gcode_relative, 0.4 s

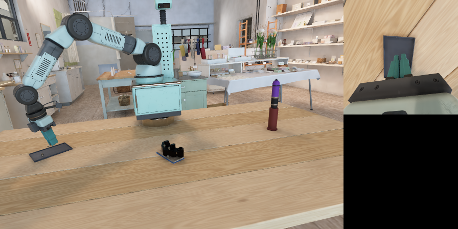R 245 -488 51, -18 16 -97, 67 74 0, 7. Camera 1149 -133 392, -94 18 -29, 20 98 -6

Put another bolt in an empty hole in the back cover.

G91 G1 X30.5 Y81.0 Z14.0 A6.7 B8.0 C17.0 S4.5
